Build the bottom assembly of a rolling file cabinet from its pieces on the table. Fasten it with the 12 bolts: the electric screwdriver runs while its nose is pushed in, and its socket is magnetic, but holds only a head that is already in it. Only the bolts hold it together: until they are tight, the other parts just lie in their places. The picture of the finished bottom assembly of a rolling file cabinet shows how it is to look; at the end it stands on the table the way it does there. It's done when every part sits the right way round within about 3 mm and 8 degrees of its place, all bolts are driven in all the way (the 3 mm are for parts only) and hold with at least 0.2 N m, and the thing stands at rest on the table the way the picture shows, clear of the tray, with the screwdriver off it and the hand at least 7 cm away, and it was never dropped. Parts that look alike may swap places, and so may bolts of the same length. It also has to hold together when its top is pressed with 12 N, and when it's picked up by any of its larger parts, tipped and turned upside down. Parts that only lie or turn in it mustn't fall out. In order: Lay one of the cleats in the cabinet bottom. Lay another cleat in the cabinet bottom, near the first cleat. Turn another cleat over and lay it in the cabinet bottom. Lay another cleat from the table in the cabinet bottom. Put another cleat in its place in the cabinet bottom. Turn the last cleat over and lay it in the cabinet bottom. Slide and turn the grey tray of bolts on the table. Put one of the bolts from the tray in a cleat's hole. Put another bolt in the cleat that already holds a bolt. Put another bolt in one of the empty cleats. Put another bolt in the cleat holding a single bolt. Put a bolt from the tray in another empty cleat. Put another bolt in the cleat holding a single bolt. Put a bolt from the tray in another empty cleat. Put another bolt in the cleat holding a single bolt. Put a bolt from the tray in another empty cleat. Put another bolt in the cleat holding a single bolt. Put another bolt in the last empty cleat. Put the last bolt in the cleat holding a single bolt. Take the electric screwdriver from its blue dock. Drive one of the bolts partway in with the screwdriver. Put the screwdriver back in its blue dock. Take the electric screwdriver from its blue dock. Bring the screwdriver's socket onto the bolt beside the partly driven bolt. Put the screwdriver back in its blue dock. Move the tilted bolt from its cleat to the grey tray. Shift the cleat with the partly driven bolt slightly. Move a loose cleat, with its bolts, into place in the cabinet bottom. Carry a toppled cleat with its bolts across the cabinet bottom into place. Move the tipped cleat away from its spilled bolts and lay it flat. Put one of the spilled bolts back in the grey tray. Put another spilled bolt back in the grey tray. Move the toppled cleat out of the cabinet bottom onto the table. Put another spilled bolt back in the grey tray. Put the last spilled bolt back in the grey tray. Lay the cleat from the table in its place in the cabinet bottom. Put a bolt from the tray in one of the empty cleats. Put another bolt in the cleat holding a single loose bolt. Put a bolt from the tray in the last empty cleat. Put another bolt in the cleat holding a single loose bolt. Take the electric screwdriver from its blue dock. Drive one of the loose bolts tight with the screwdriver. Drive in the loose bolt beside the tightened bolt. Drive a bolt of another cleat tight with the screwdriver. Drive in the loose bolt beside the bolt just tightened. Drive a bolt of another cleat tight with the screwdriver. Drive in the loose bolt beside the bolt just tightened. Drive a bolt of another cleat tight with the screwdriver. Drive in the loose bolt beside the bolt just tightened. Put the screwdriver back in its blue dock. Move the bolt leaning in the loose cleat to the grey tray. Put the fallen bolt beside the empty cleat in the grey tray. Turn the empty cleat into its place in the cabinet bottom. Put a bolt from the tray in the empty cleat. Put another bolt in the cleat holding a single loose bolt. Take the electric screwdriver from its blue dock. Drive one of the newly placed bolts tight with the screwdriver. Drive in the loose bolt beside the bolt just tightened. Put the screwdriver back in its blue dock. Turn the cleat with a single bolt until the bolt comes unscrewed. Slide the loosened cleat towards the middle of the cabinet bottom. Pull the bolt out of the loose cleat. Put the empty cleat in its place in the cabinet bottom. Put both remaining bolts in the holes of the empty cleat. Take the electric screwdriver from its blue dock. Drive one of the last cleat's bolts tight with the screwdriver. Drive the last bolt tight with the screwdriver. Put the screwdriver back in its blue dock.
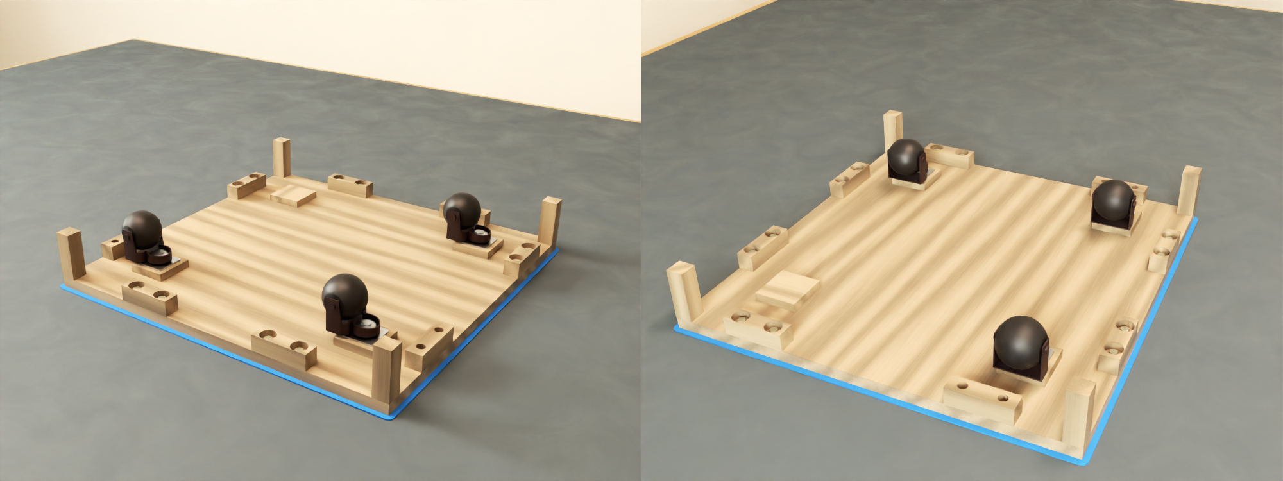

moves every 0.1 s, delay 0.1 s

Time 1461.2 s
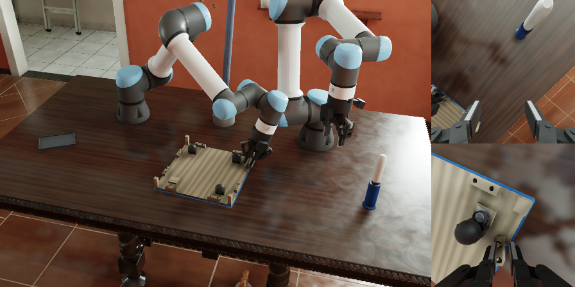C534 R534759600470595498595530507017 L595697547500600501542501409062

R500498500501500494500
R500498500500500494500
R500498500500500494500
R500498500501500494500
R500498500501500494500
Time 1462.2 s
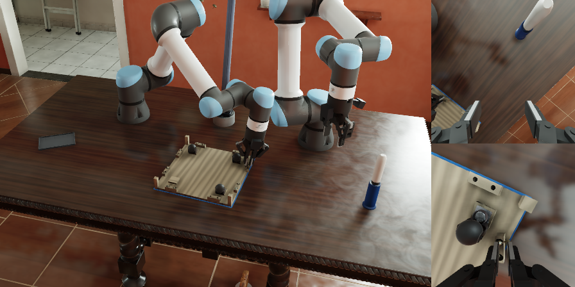C534 R534758599485599498599515507012 L595697547500600501542501409062

hold
hold
hold
hold
R500501500
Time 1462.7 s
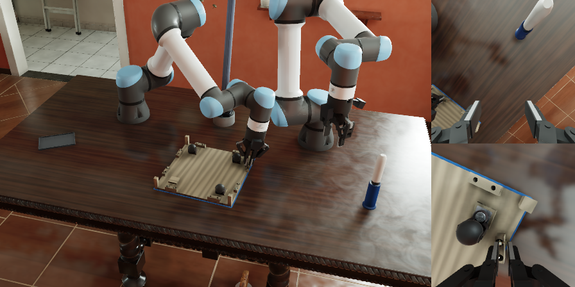C534 R534758599484599499599516507011 L595697547500600501542501409062

hold
hold
hold
hold
hold
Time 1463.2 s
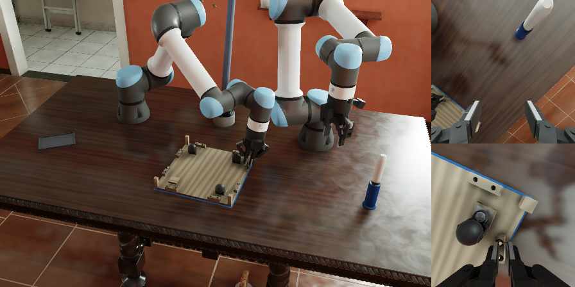C534 R533758599484599498599516507012 L595697547500600501542501409062

hold
hold
hold
hold
hold
